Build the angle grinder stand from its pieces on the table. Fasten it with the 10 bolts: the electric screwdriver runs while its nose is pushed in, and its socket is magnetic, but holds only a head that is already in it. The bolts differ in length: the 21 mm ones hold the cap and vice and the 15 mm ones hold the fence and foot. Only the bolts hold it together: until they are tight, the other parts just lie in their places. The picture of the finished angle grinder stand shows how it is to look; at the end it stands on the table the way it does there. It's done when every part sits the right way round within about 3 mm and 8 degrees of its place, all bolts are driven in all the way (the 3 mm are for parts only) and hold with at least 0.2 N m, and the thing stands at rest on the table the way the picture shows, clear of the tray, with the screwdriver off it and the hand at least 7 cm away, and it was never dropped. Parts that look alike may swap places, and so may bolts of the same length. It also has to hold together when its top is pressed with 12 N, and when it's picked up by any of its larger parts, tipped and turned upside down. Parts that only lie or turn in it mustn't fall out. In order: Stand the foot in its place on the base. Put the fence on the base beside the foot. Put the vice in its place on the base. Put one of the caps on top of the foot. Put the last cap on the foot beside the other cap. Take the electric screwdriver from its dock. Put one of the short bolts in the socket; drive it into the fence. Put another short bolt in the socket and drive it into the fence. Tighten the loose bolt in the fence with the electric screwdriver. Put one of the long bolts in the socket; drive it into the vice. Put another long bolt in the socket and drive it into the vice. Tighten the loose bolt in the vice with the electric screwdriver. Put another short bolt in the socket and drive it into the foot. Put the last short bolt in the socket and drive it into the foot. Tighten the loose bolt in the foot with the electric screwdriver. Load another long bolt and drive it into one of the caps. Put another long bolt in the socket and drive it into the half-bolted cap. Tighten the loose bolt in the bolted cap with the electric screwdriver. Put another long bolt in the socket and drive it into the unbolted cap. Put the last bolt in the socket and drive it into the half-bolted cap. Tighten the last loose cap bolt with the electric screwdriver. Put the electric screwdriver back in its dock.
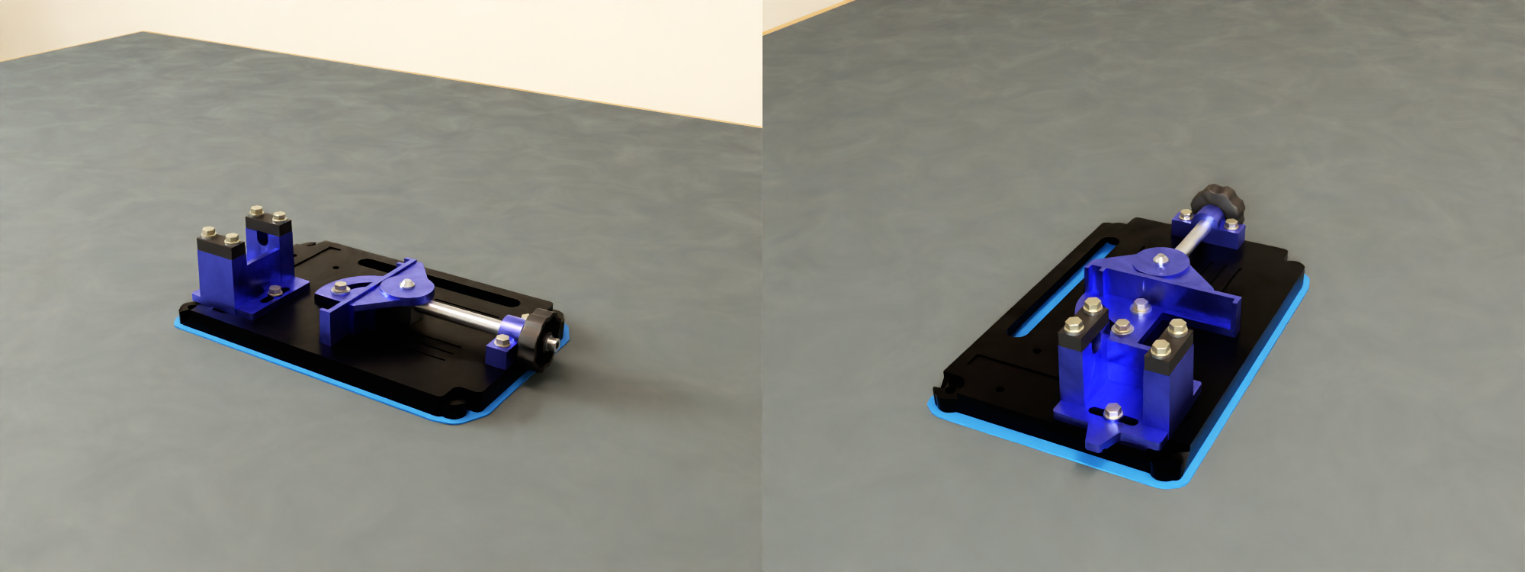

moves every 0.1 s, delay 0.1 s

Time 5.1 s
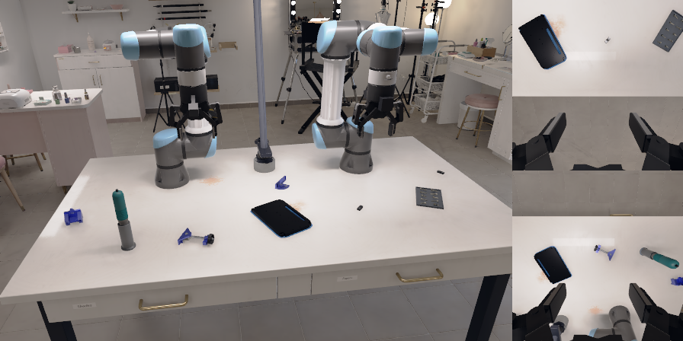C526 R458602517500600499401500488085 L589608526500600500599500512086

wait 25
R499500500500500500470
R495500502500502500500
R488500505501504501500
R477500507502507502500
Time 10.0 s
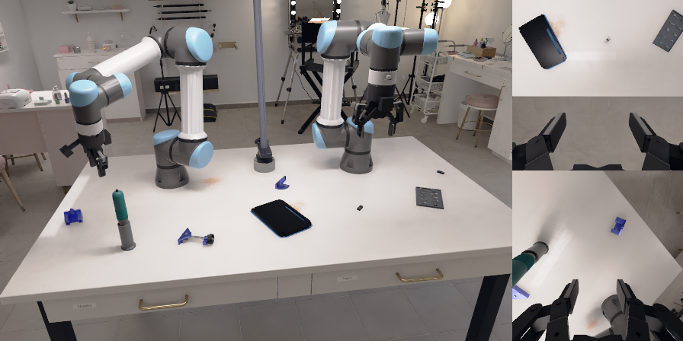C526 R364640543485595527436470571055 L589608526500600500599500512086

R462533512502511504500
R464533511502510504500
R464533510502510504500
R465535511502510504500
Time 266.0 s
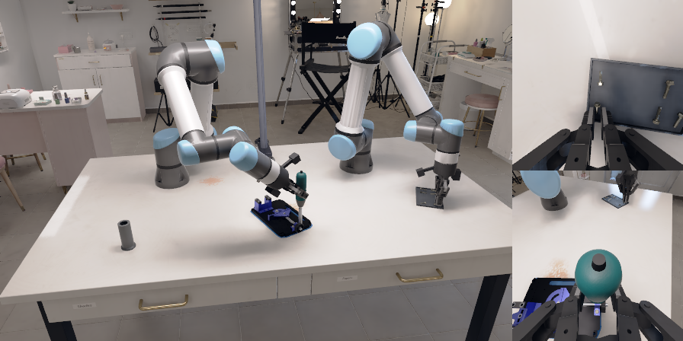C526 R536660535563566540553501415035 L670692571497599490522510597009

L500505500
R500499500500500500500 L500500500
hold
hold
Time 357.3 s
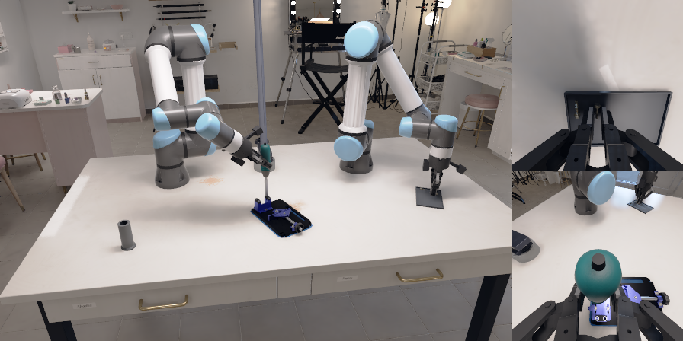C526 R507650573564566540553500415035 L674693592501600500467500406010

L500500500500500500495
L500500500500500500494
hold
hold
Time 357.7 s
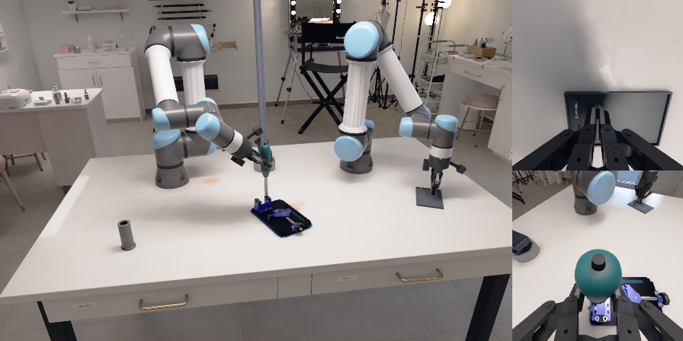C526 R507650573564566540553500415035 L674693592501600500467500406003

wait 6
L500499500
L500496500
L499491499
L496487498502498499500
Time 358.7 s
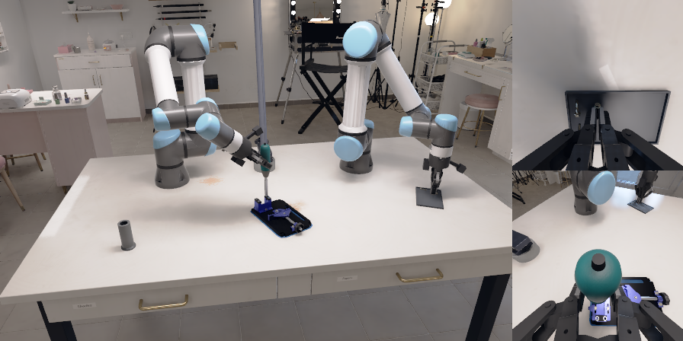C526 R507650573564566540553500415035 L674692592501600500467500406003

L490484496505494498500
L482485493509489496500
L475488491513485495500
L468492488516481494500
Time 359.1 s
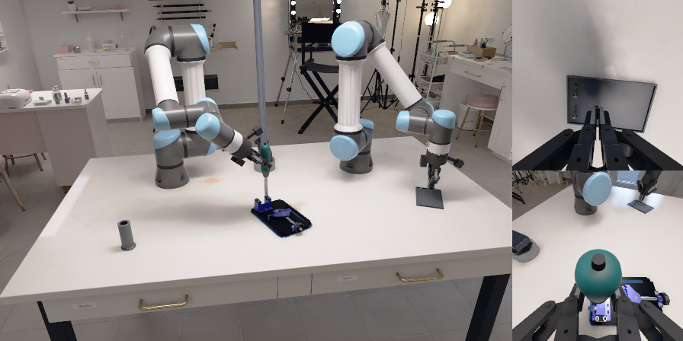C526 R507650573564566540553500415035 L668686589504599510479510403003

L464495486517479493500
L462496485518478493500
L461496485519477493500
L461497485519477493500
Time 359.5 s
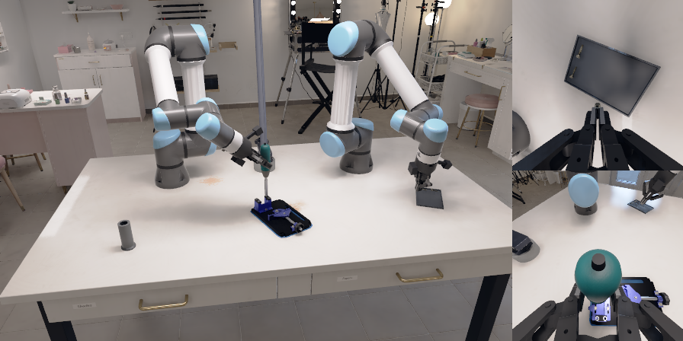C526 R507650573564566540553500415035 L652683583507593536512535407003

L461498485519477493500
L462498485518477494500
L461498485519476494500
L461497485519476493500
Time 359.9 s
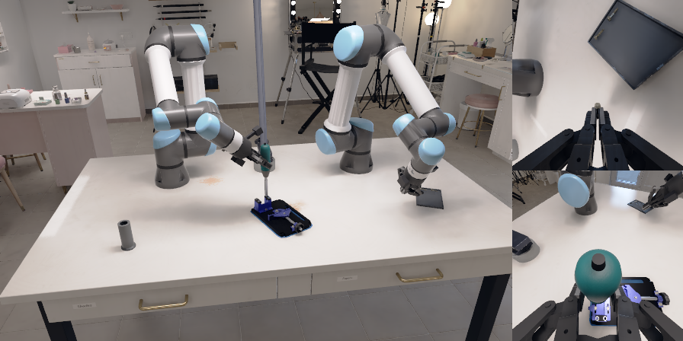C526 R507650573564566540553500415035 L636682576500579561545555429003

L461497485519477493500
L460496484519476494500
R500500500 L460497485519476494500
R500496500 L460497484519476494500
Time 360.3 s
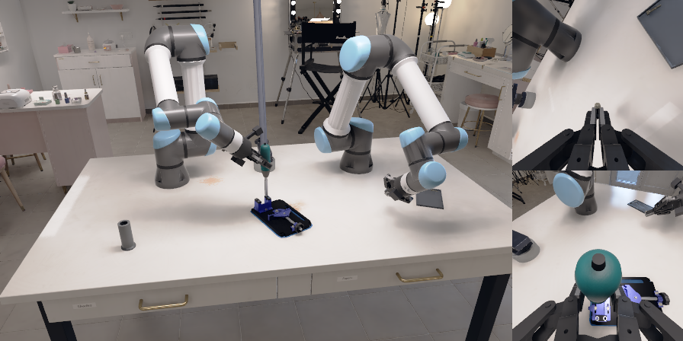C526 R507650573564566540553500415035 L617680568481559579572563470003

R501490499 L459496484519476493500
R504483495 L460496484519476493500
R509479491 L459497484518476494500
R517479483 L460497484519475494500
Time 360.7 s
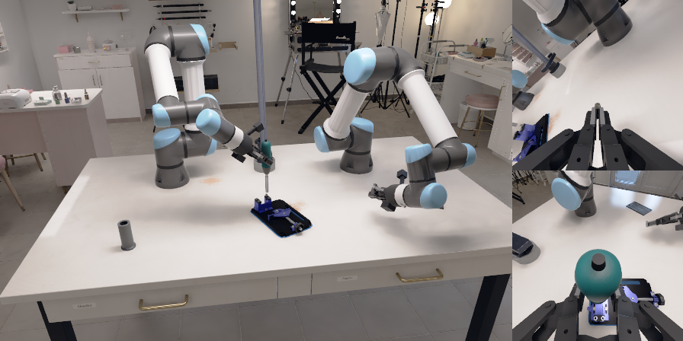C526 R509645571564566539553500415035 L602678561462542582581558508003

R525481476 L460496484519475493500
R531484471 L460496482518475493500
R534485468 L459496481518476493500
R536486465 L459496480519475493500
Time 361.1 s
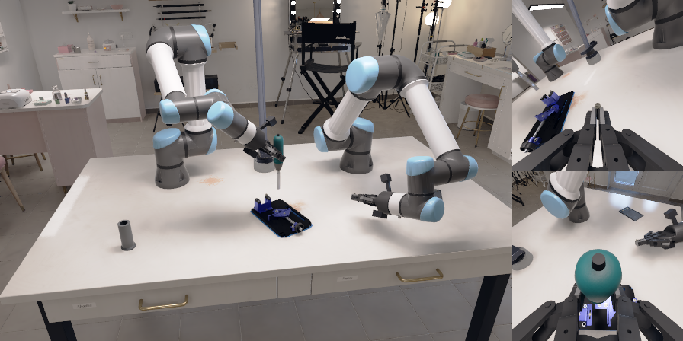C526 R521637561563566540553500415035 L585676553438526574576542549003

R536487465 L461495481518476493500
R536487465 L462496481518475493500
R535488468 L462497482517476493500
R531492475 L465498486514479494500
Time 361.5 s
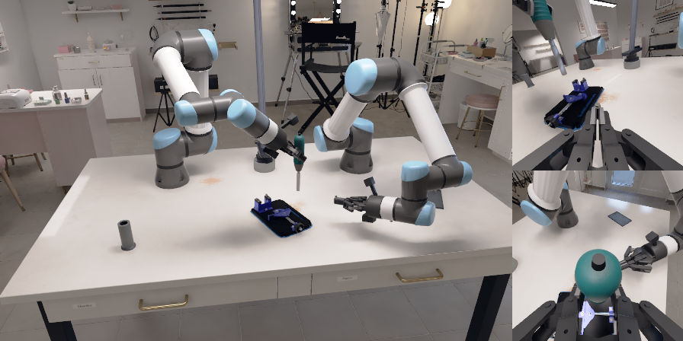C526 R539631545563567540553501415035 L566674544416514553554513583003

R525496483 L468499490511483495500
R519502492 L474501495507489497500
R514506499 L481502500503494499500
R510508503 L489502502
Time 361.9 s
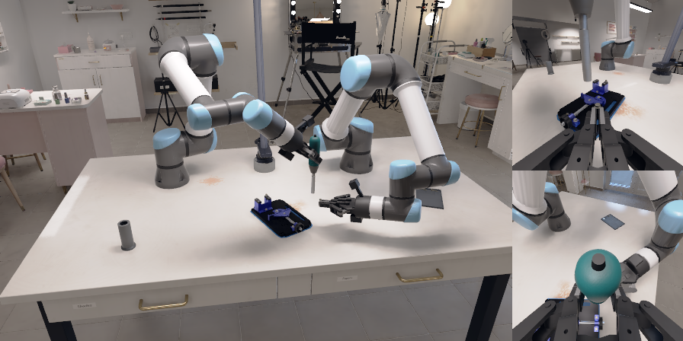C526 R547632541563566540553500415035 L555674541410513541541501591003

R507507503 L494501502500498500500
R504505503
R502502502
hold
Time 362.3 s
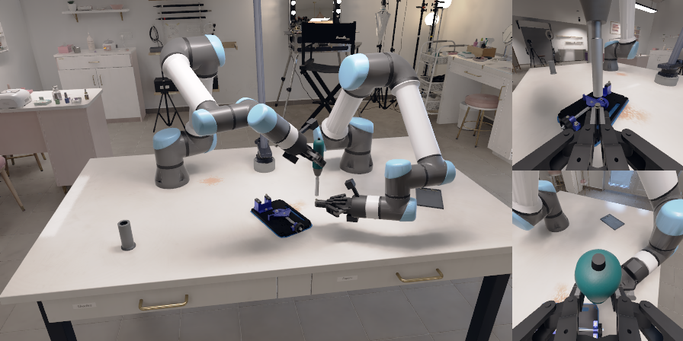C526 R550634543564566540553500415035 L553674542409513539539500592003

hold
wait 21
R500500499
R500502499
R499504499
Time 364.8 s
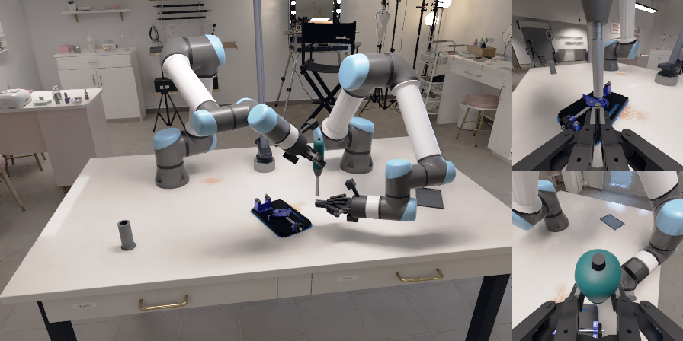C526 R550635543564566540553500415035 L553674542409513539539500592003

R499506499
R499507499
R500506500
R500503500
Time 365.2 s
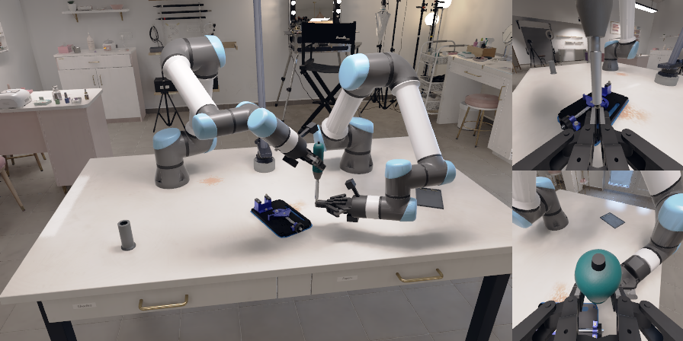C526 R550638542564566540553500415035 L553674542409513539539500592003

R500502500
R499503500
R499504500
R500505500
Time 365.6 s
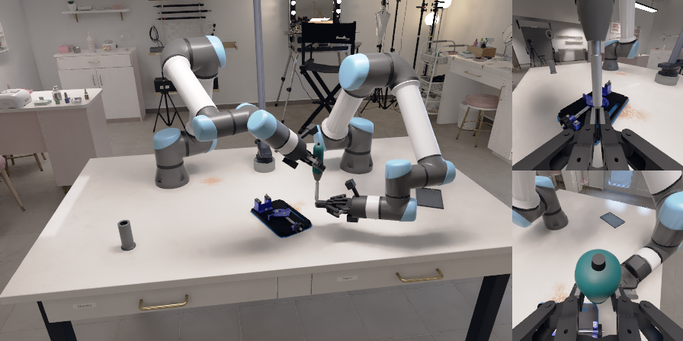C526 R550639542564566540553500415035 L553675542409513539539500592003

R500505500
R500505500
hold
R499502501
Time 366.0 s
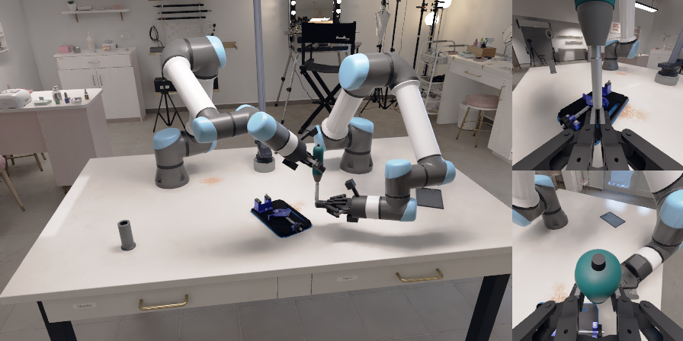C526 R550640542564566540553500415035 L553675542409513539539500592003

R500500501
R500499500
R500498500
hold
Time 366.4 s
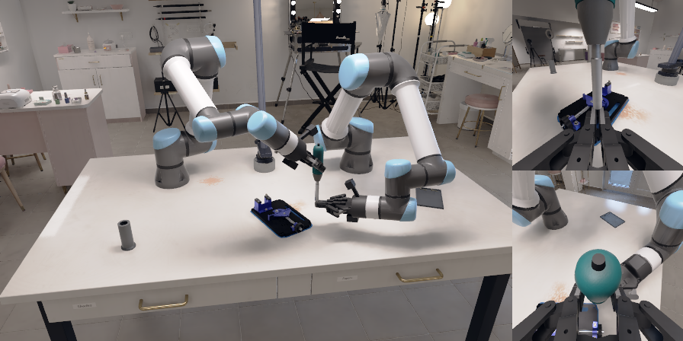C526 R550639543564566540553500415035 L553675542409513539539500592003

hold
R500499500
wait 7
L500500500500500500514
L500500500500500500508
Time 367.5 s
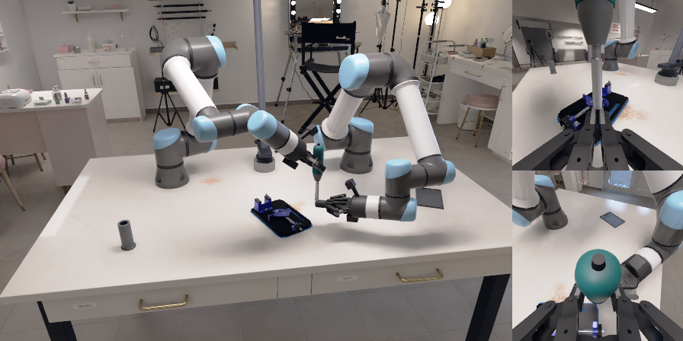C526 R550639543564566539553500415035 L553674542409513539539500592004

hold
hold
hold
hold
hold
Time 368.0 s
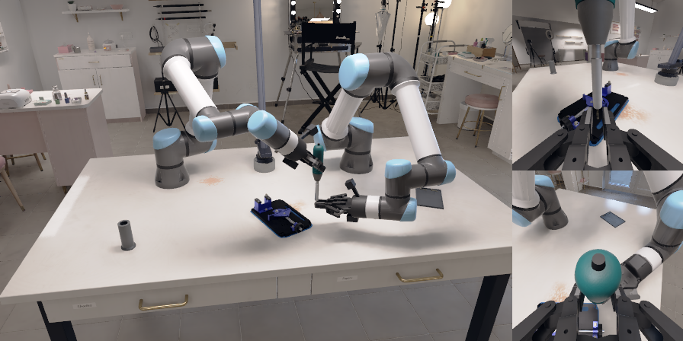C526 R550639543564566540553500415035 L553674542409513539539500592014

L501500500
L503500499
L507499497
L511497496500500500496
R496499503 L517496497499500499500
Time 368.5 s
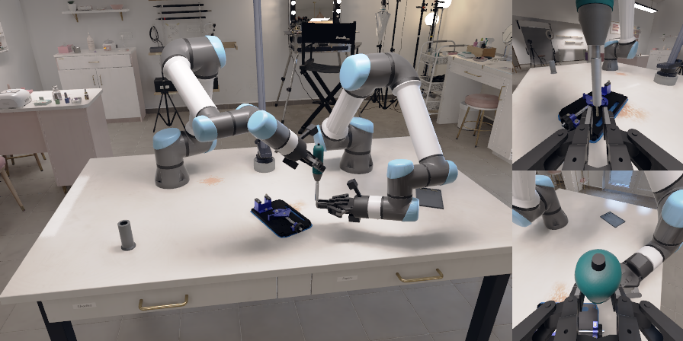C526 R550639543564566540553500415035 L555674541409513539539500592014

R489500508 L522495499498500497500
R479499515 L529495505497500493500
R470499521 L535496512496500490500
R466498524 L540500518494500487500
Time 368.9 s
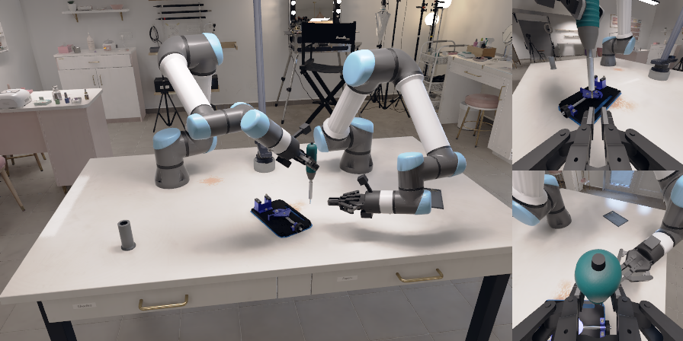C526 R541639548564566539552499415035 L568672544410523538539500592010

R465500526 L544505522493501485500
R464501525 L546507524493501484500
R464502524 L545507524493501484500
R464501524 L545506524492501483500
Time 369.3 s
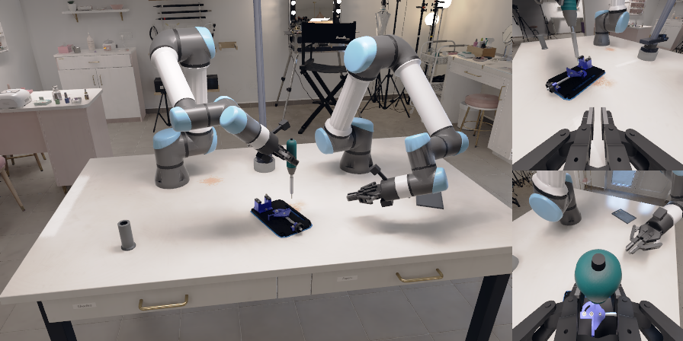C526 R527639557565566539552499415035 L585674553416542535539500592010

R464500526 L545506523492501483500
R468502524 L545505523492501483500
R475506517 L545505523493501483500
R484508510 L546506523493501483500
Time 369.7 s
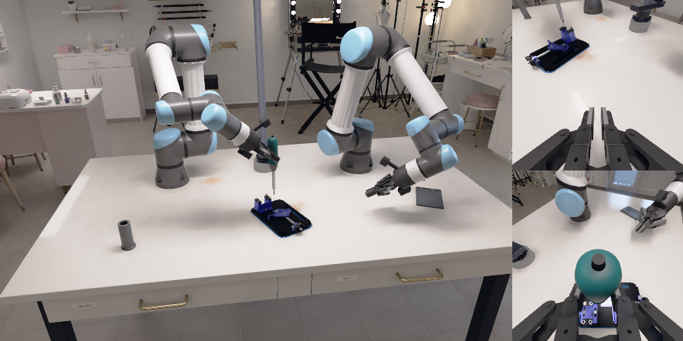C526 R512641567565566539552499415035 L606677565431566529539501592010

R493507505 L547506524493501483500
R499504501 L547506523492501483500
R500502499 L547506523492501483500
L547507523493501483500
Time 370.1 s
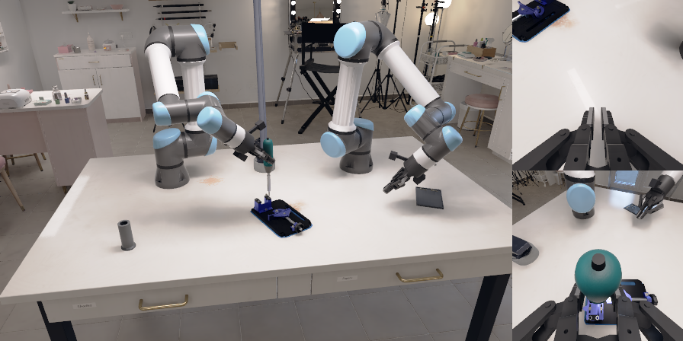C526 R510643569564566540553500415035 L624679575446581522539501592010

L546506522493501483500
L547506522493500483500
L547506522493500483500
L546506522493501483500
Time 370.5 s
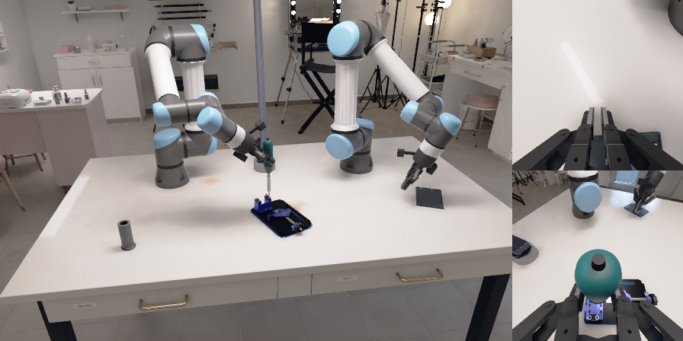C526 R510643568564566540553500415035 L644682585467593513539501592010

L546505523493501483500
L544506522494500484500
L541508520494500485500
L532510517496501488500
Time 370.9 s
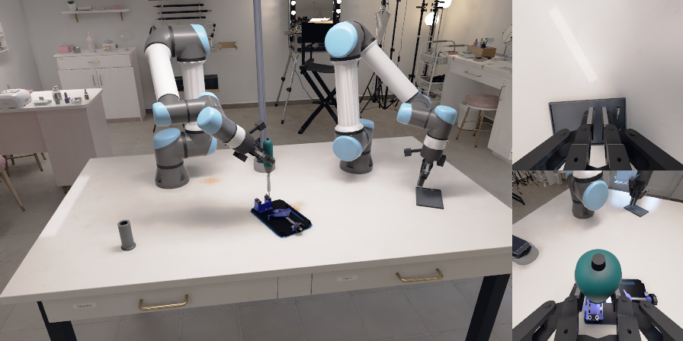C526 R510643568564566540553500415035 L663684595489599504539501592010

L522511512497501491500
L512511506498500494500
L504509502
L501505500
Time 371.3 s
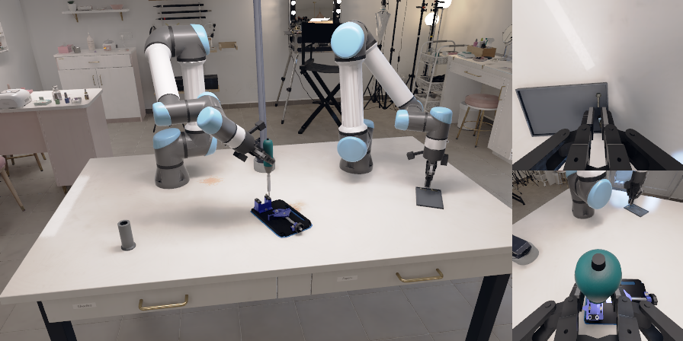C526 R510643568564566540553500415035 L671689600500600499539501592010

hold
hold
hold
hold
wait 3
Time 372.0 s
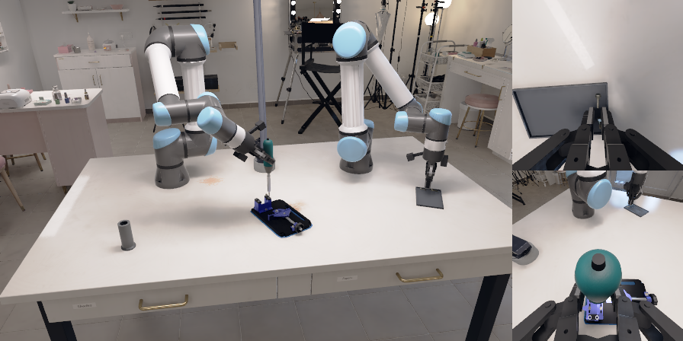C526 R510643568564566540553500415035 L671690600500600500539500592010

hold
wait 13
R500500500
R500501500
R500502500
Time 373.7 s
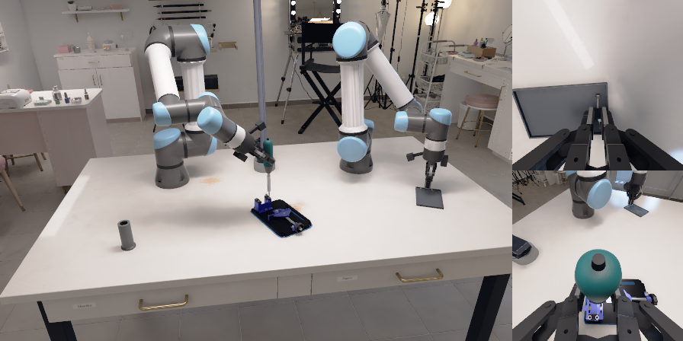C526 R510644568564566540553500415035 L671690600500600500539500592010

R500502500
R500502500
R500503500
R499503500
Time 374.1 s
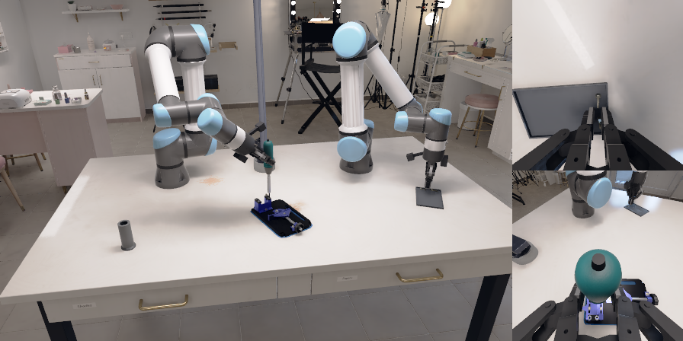C526 R510645568564566540553500415035 L671690600500600500539500592010

R499503500
R500502500
R501502500
R500502500
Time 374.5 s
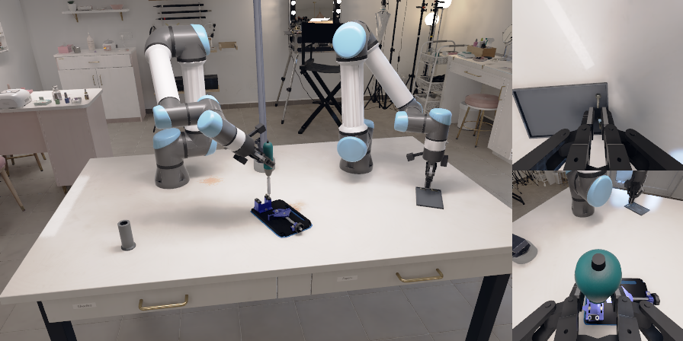C526 R510646569564566540553500415035 L671690600500600500539500592010

R500502500
R500503500
R499503500
R499502500
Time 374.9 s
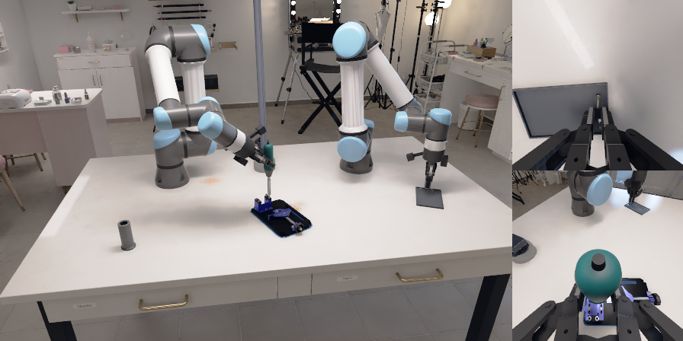C526 R510648569564566540553500415035 L671690600500600500539500592010

R499501499
R500501499
R500502500
R500499500
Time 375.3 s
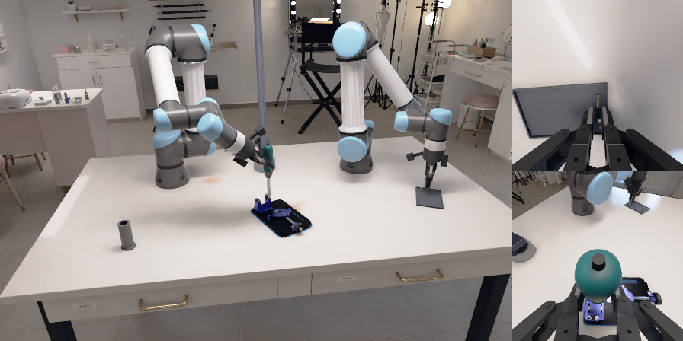C526 R510649568564566540553500415035 L671690600500600500539500592010

hold
hold
hold
hold
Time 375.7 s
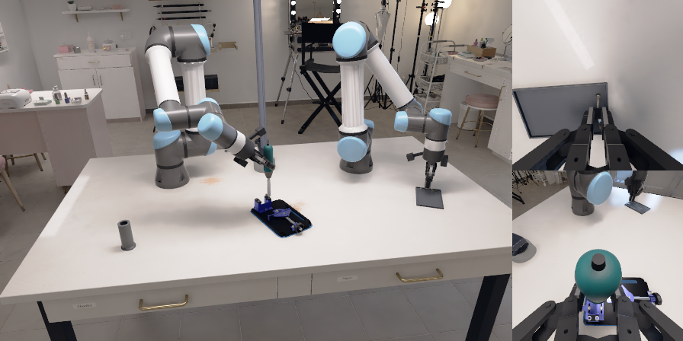C526 R510648568564566540553500415035 L671690600500600500539500592010

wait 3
R499500500
R499502500
R500504500
R500505500
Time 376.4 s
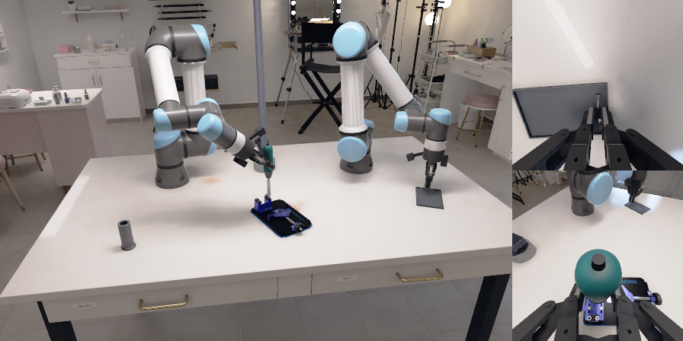C526 R510649568564566540553500415035 L671690600500600500539500592010

hold
hold
hold
R500503500
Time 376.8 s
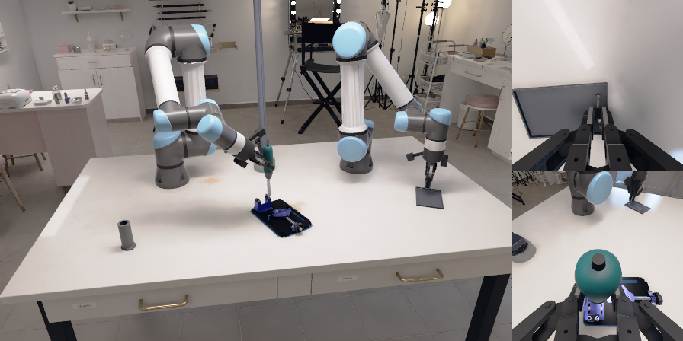C526 R510649568564566540553500415035 L671690600500600500539500592010

R500504500
hold
hold
hold
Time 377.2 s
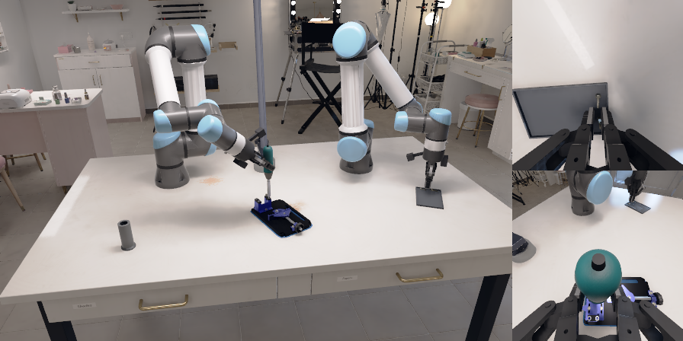C526 R510650568564566540553501415035 L671690600500600500539500592010

hold
R500504500
hold
hold
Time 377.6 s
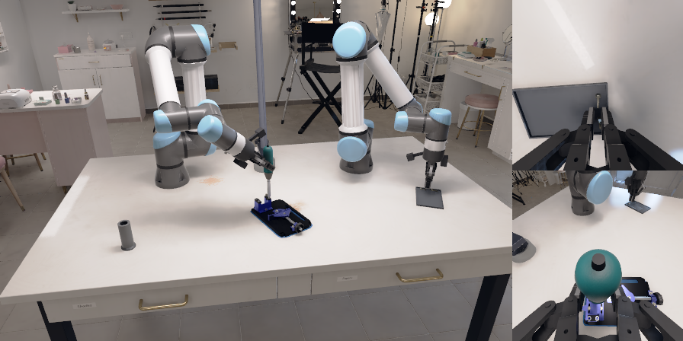C526 R510650568564566540553501415035 L671690600500600500539500592010

hold
hold
hold
R500504500
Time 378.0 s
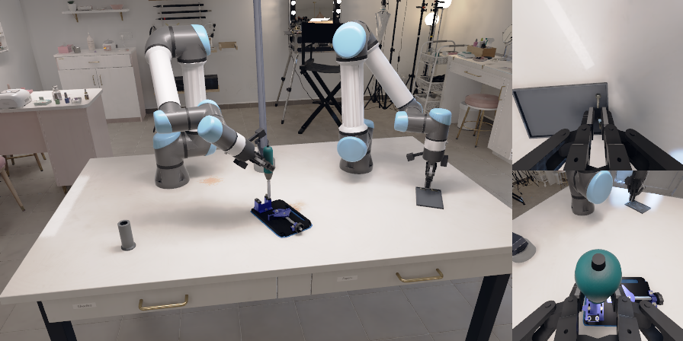C526 R510650568564566540553501415035 L671690600500600500539500592010

hold
hold
hold
hold
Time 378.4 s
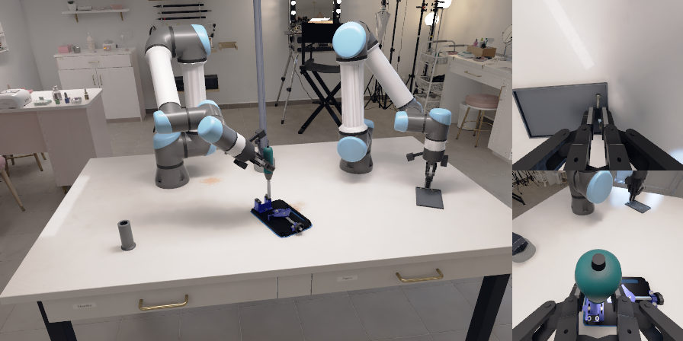C526 R510650568564566540553501415035 L671690600500600500539500592010

hold
R500504500
hold
hold
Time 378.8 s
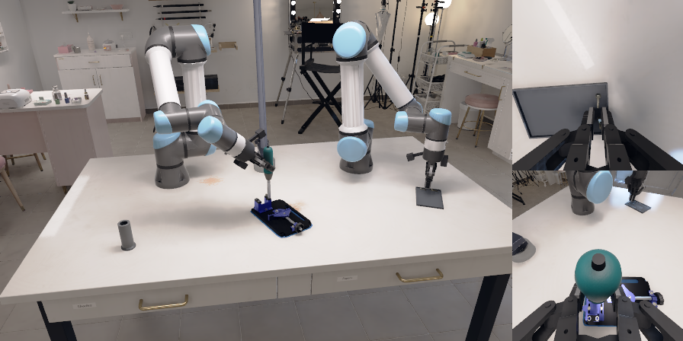C526 R510651568564566540553501415035 L671690600500600500539500592010

hold
hold
hold
R500504500
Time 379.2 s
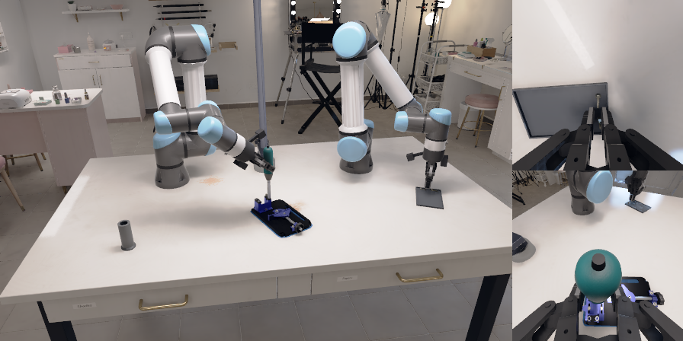C526 R510651568564566540553501415035 L671690600500600500539500592010

hold
hold
hold
hold
